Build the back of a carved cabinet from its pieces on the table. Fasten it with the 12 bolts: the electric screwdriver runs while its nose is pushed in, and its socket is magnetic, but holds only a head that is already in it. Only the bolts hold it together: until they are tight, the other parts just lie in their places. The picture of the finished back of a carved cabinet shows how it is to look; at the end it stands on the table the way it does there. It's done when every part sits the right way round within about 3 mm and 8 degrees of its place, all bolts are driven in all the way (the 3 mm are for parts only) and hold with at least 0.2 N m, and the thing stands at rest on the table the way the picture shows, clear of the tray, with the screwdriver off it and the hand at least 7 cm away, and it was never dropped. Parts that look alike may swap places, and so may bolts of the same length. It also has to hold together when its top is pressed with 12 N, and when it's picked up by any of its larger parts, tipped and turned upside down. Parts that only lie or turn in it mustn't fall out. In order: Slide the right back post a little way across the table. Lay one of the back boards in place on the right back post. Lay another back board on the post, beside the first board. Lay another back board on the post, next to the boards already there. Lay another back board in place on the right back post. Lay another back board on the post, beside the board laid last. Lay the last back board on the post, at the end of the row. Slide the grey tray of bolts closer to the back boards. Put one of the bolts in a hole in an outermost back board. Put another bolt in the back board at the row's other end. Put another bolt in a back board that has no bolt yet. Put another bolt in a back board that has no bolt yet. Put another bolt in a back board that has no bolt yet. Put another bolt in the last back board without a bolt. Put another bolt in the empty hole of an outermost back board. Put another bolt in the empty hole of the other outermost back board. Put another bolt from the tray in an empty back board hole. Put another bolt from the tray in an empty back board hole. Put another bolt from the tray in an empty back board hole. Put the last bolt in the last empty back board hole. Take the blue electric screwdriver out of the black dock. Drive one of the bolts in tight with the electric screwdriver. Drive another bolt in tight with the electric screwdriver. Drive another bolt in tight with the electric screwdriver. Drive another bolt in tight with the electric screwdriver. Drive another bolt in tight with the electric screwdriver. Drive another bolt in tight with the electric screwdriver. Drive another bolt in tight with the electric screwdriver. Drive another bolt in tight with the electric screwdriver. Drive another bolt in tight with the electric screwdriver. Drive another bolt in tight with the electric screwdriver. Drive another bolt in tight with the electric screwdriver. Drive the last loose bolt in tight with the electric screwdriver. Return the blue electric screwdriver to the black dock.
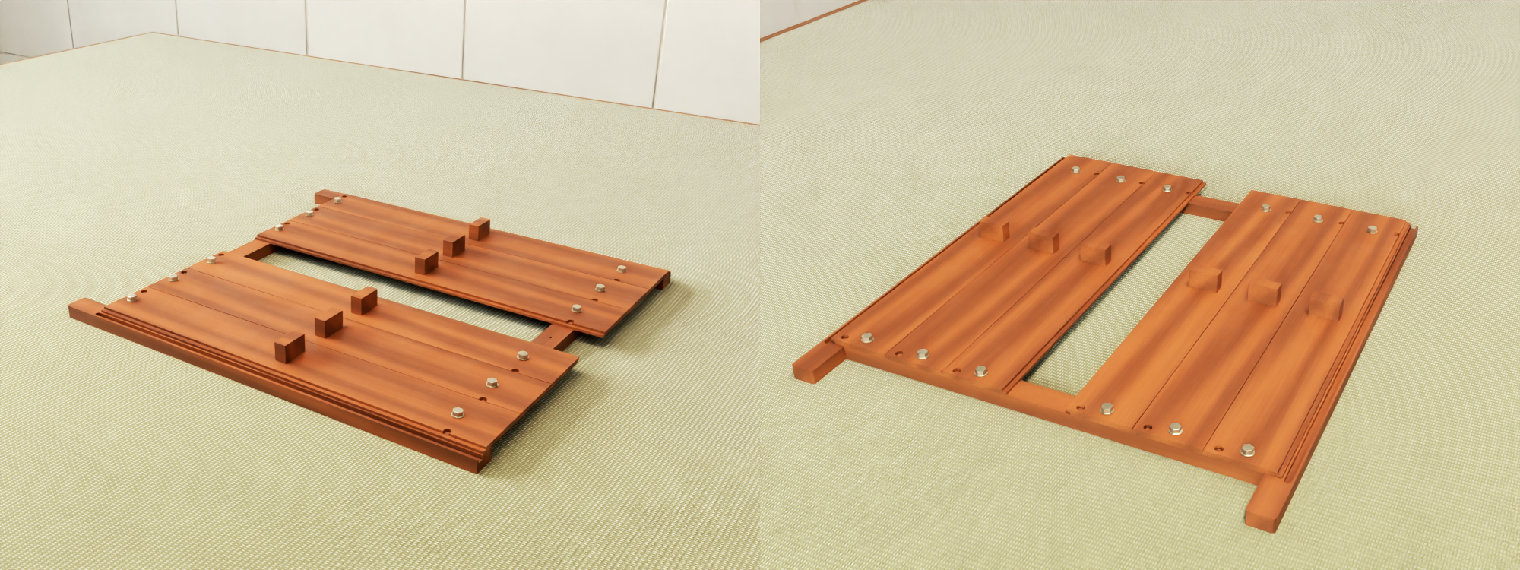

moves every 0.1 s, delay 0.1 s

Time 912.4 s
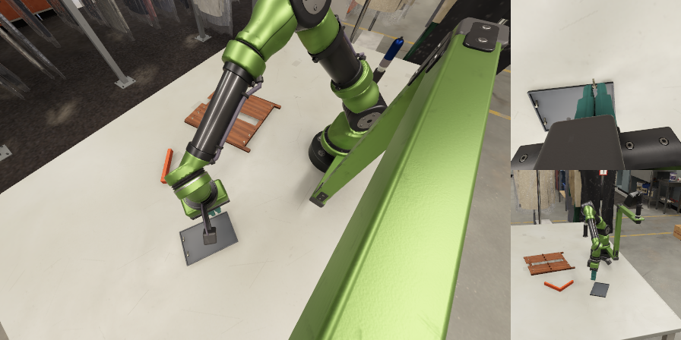C561 R475622285498600504588500547006e517524332

R521494546494506496500
R519495543491508495500
R517495540489510494500
R516496538488511495500
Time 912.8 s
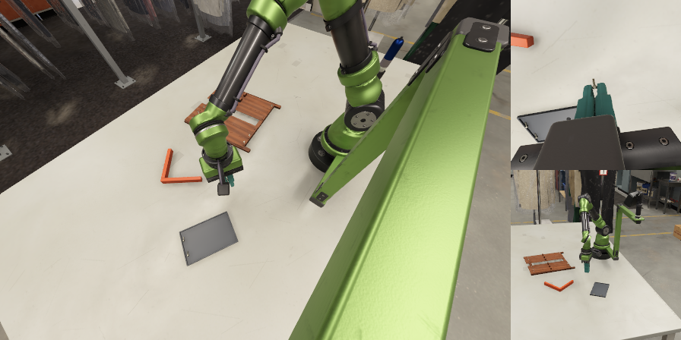C561 R483619304504600492592500538006e527516348

R515497536487511495500
R514497535486511495500e522501539
R512497535486511496500
R512498536486511497500
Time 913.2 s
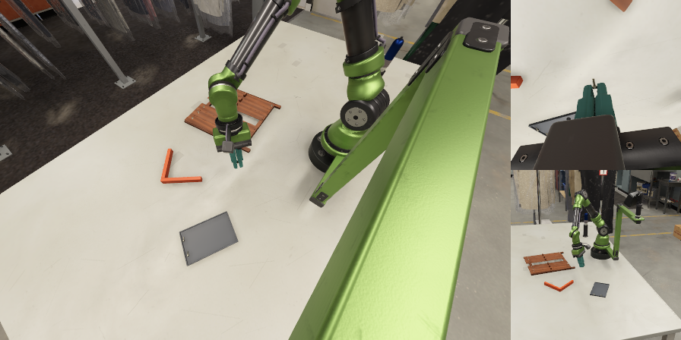C561 R489618319507596472597499523006e537514363

R512499537486511498500
R512499538485511498500
R513500538485511498500e530515538
R514500538486511499500
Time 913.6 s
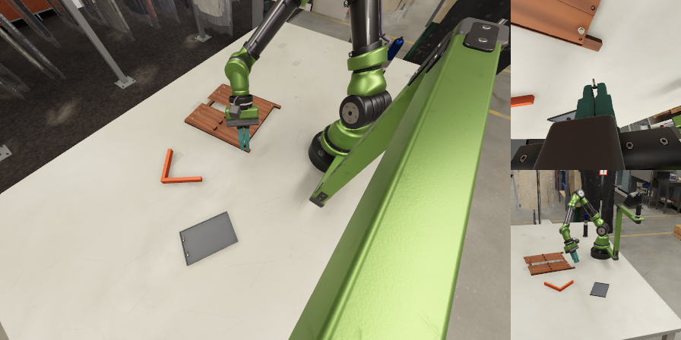C561 R494617335504587450600500507006e548517379

R514500539486512500500
R514500540486512500500e536520529
R515500540486511501500e534519524
R517500539486511502500e528512514
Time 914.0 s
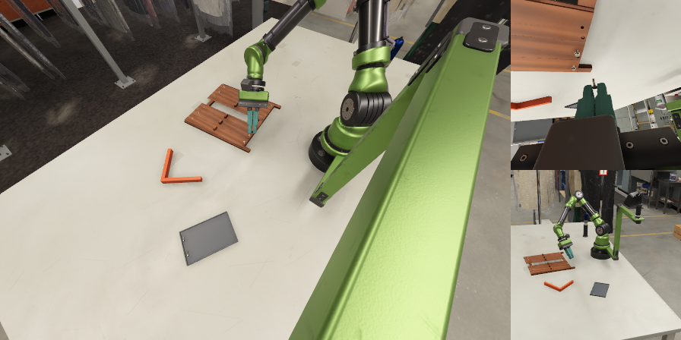C561 R500617352493574433599500489006e563525393

R519500538486511502500e521506506
R520500537486511503500e516505504
R521500536486511503500e513506505
R523501534486511504500e513509506
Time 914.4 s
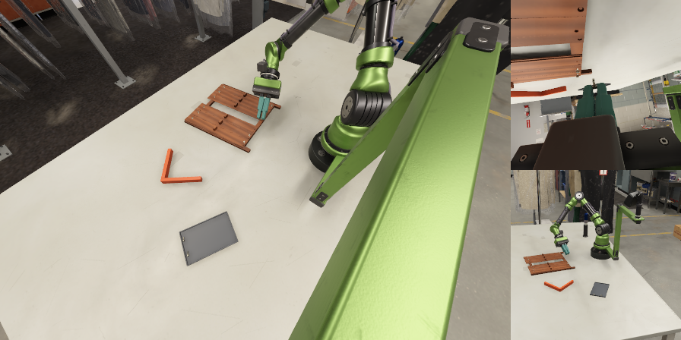C561 R508616368478558422596500473006e573528397

R523501532487511505500e513511508
R522503529488510505500e511512508
R520505525490509505500e506513508
R515508518492507504500e501513509
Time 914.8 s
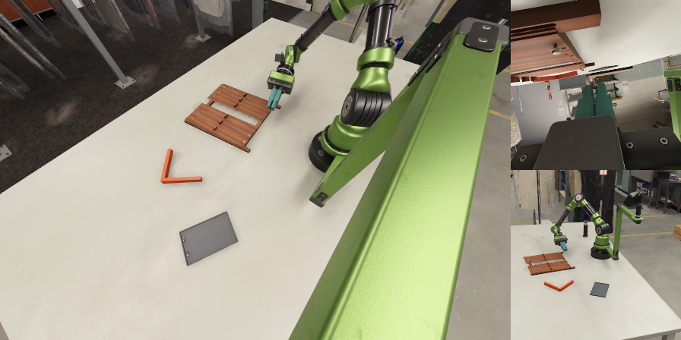C561 R518617382461540417590500457006e579533400

R510510511495504502500e498511507
R505509505e495507505
R502506502499500500500
R500503500
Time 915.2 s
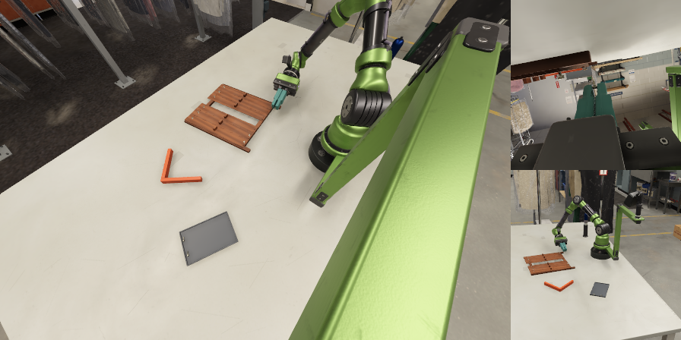C561 R521621386456534417588500453006e579537403

hold
hold
R500500500
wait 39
Re496498499
R498500500
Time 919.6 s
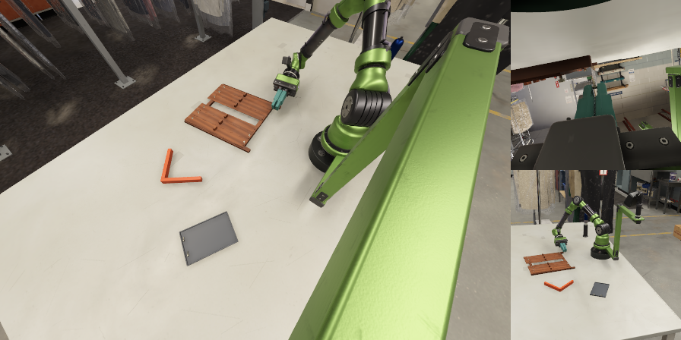C561 R521621386456533417588499453006e578538404

R497501501e491498500
R496502502
R494501502e490500500
R494501501
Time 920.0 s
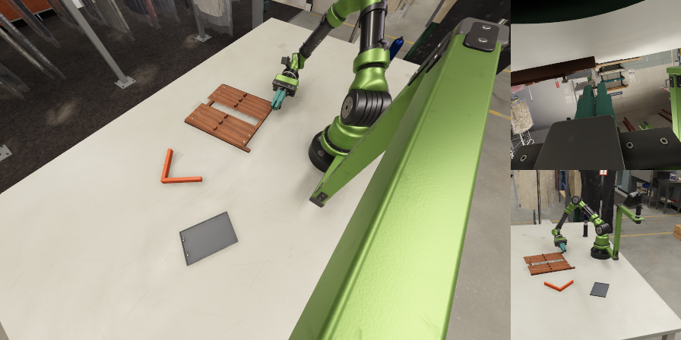C561 R520622387456534417588499453006e575537404

R495502502e489499500
R495502502
R494502502e490500500
R494502502
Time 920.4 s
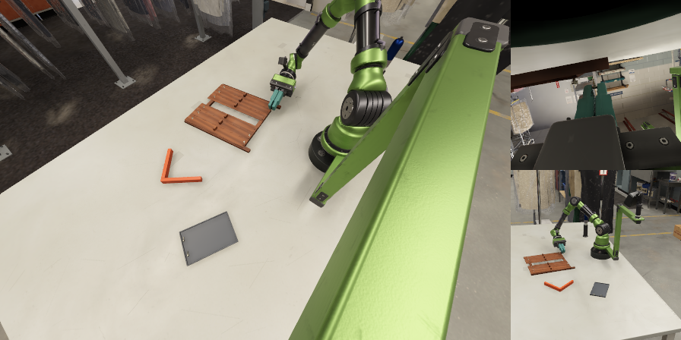C561 R518622387456534417588499453006e571538404

R494502502
R494501501
R494501501
R496502501
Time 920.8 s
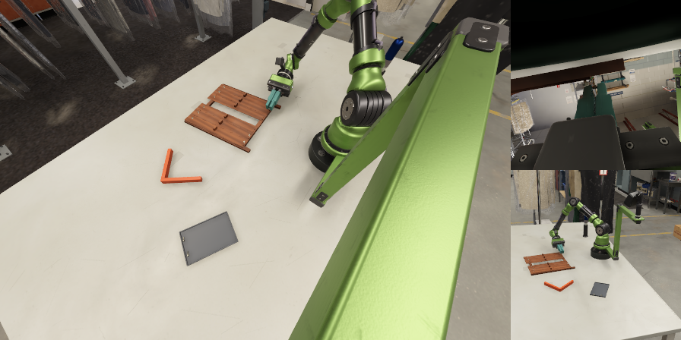C561 R515623388456533417588499453006e569538404

R498503501
R499503500
R500502500
R500502500
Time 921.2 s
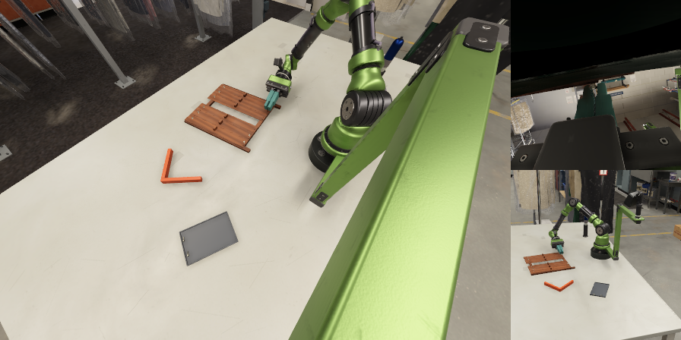C561 R514624389456533417588499453006e568540405

R500502501
R500502501
R500502500
R500502500
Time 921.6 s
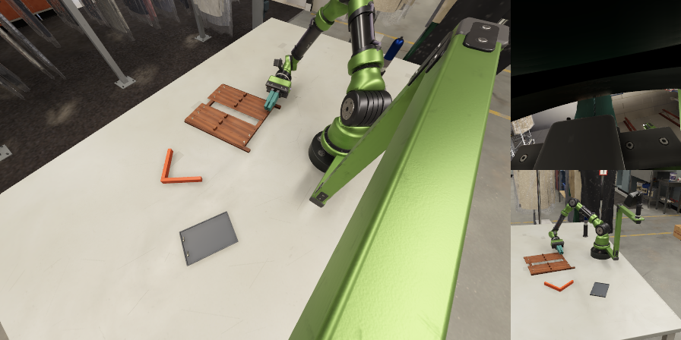C561 R514625389456533417588499453006e568540405

hold
hold
hold
hold
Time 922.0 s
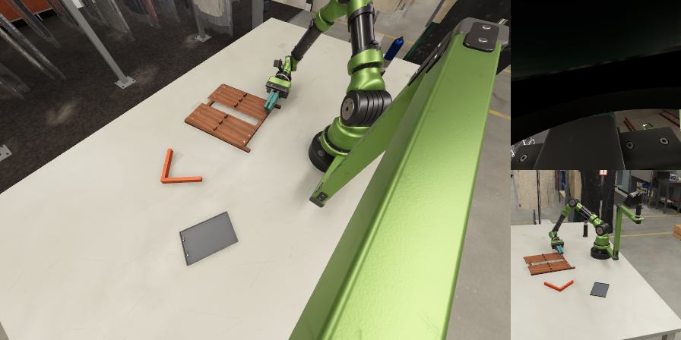C561 R514625389456533417588499453006e568541405

hold
hold
hold
hold
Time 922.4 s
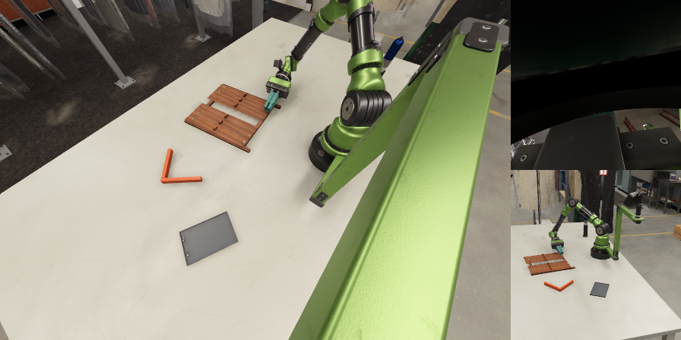C561 R514625389456534417588499453006e568541405

hold
hold
hold
hold
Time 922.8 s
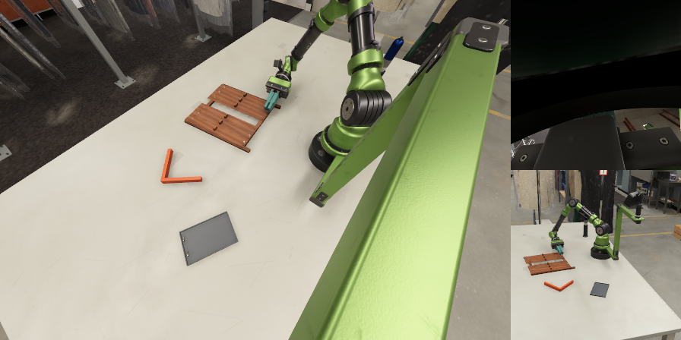C561 R514625389456534417588499453006e568541405

hold
hold
hold
hold
hold
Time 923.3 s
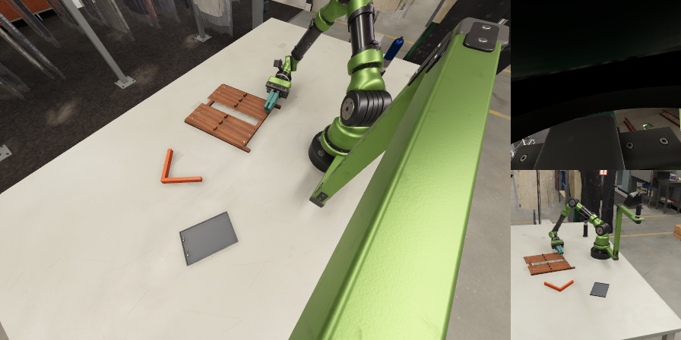C561 R514625389456534417588499453006e568541405

hold
hold
hold
hold
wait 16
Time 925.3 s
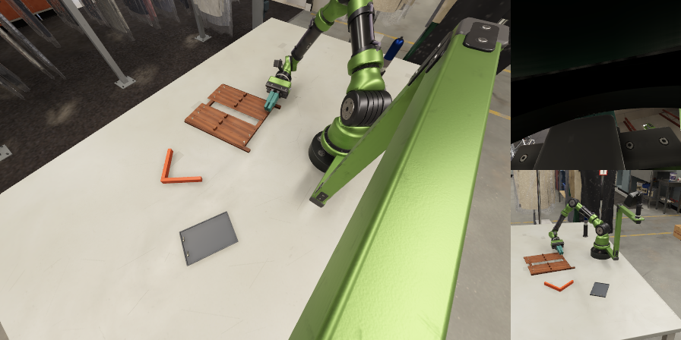C561 R514625389456534417588499453006e568541405

hold
R500500500500500500514
R500500500500500500504
hold
R500497500
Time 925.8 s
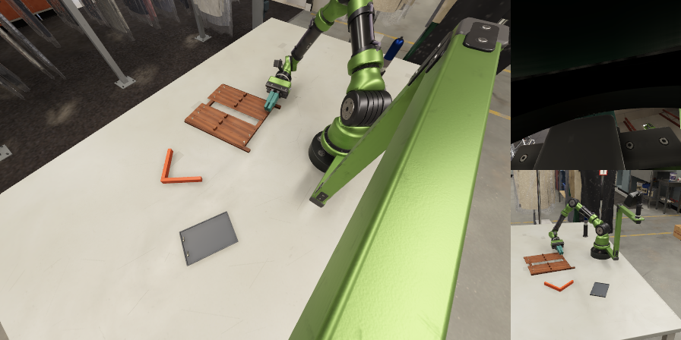C561 R514625389456533417588499453006e568541405

R500493499
R498488495501498500500
R495486490502495499500
R492487484504491498500
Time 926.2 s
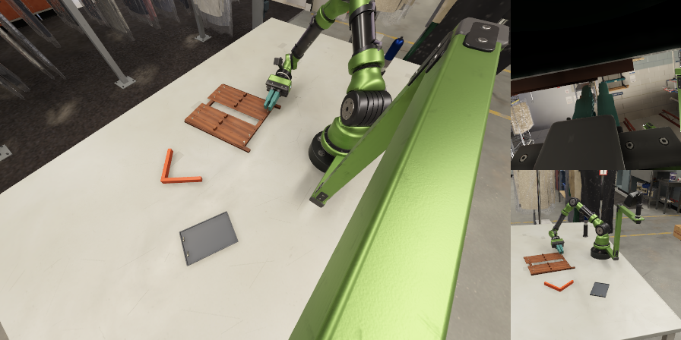C561 R514622388456534417589500454010e568538404

R489491478506488498507
R487494473507485498500
R487496471507483498500
R487497470508483498500
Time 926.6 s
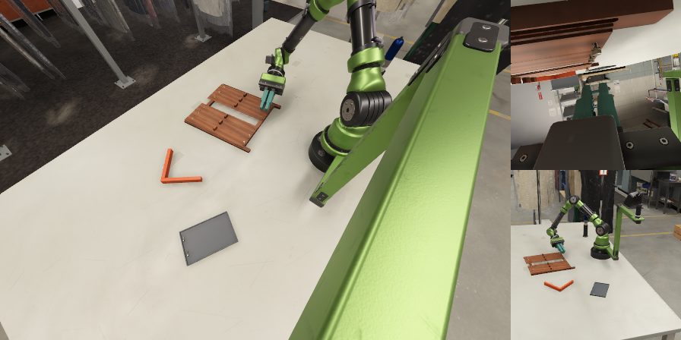C561 R509618379472542414595500469016e560532398

R487498470508484498500
R489498470508484499500
R490497470508483500500
R489497470508483500500
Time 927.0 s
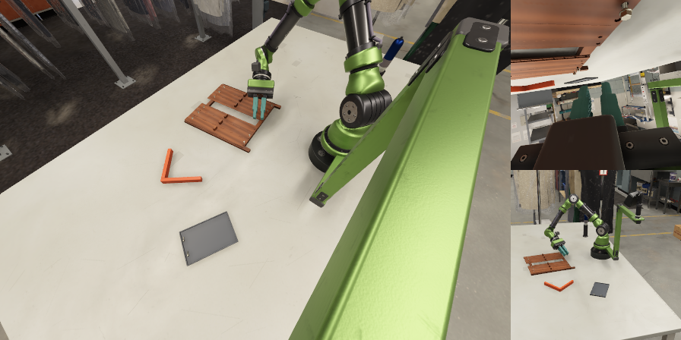C561 R504617366494552415600500493017e550527391

R488498471508484500500
R488498471508484501500
R487498471508484502500
R487498471508483502500
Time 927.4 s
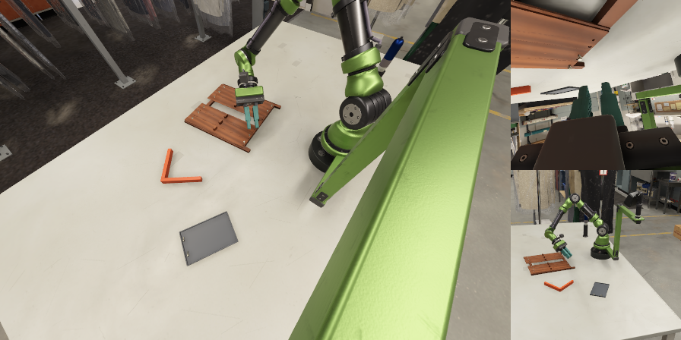C561 R500616353515562423598500518017e542523383

R487498471508483503500
R487499472507484503500
R487500472507484504500
R486500472507484504500e483502484
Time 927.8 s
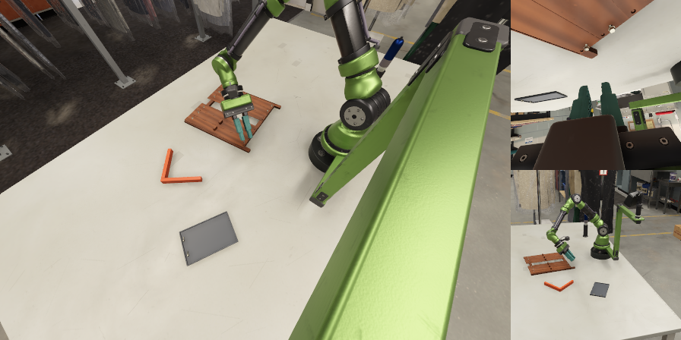C561 R494616341530571437591500542017e534522374

R486500473507484504500
R485500473506484505500
R484500472506483506500
R484501472506483506500
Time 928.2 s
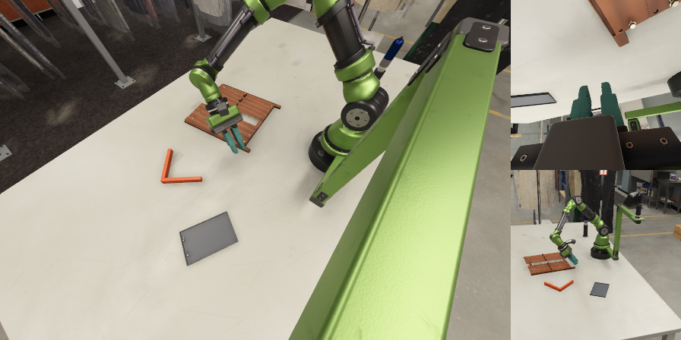C561 R488616329539579453578500563017e527523367

R484502473506484506500
R483502474505484506500
R483502473505484507500
R484503472504483507500
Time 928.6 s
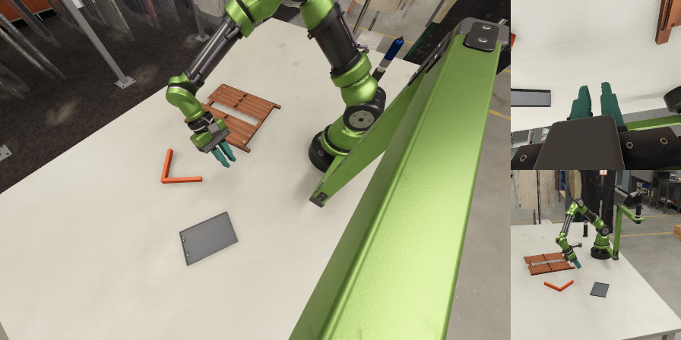C561 R481616317541586470560499580017e519525357

R484503472504483507500
R483503472503484508500
R483502471503484508500
R483502471502484508500
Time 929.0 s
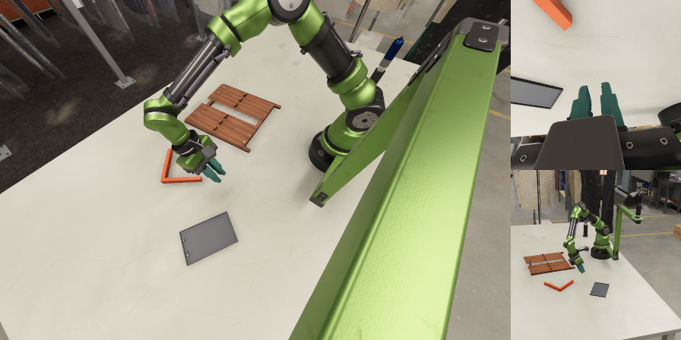C561 R475618305537592485539500592017e513529346

R483503472502484508500
R482504472501483508500
R482504471501483508500
R482504471500484509500
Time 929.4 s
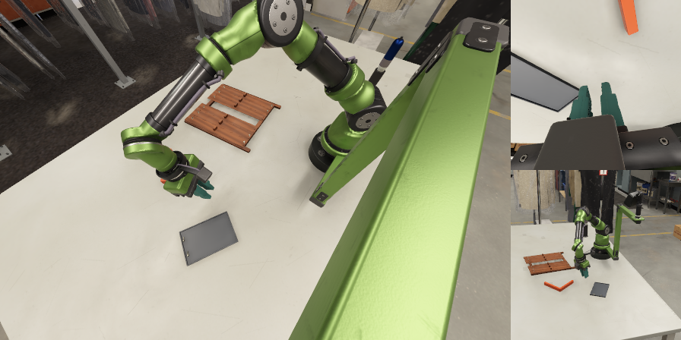C561 R467619293529596496515500599017e509533336

R482504470500484509500
R481504470499483509500
R481504470499483508500
R481504470498484508500
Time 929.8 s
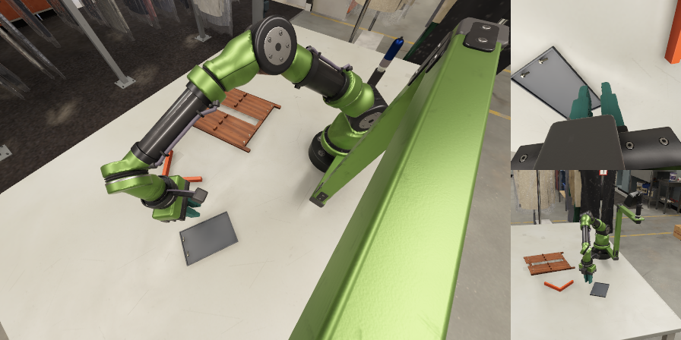C561 R459621281517599502490500599017e507539325

R482504470498484508500
R484504473498485508500e496516484
R487504476498487507500
R490503483498491505500
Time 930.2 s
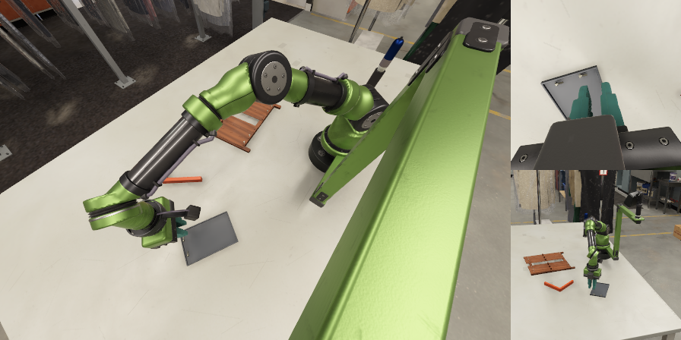C561 R452623268506600502467500594017e505546316

R494501489498495503500
R497500495499498501500
hold
hold
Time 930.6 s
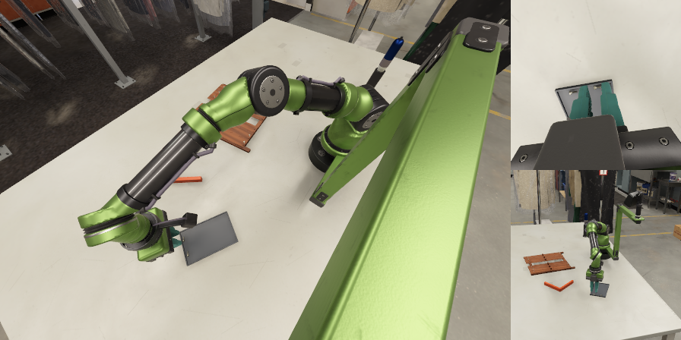C561 R449623263501600500458500591017e505549313

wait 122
R500501500
R502503501
R505506503
R509510505
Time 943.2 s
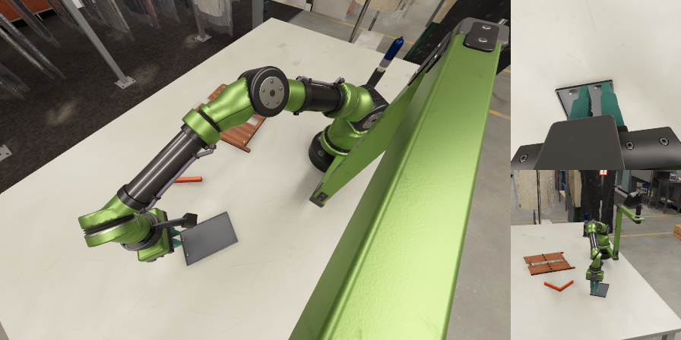C561 R449624263501600500458500591017e505549314

R511513505
R509513504
R506510503
R503508501
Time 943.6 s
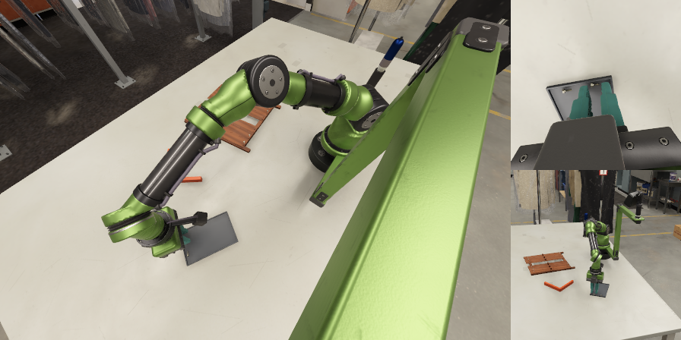C561 R453629265501600500458500591017e505546317

R501506500
R500504500
R500502500
hold
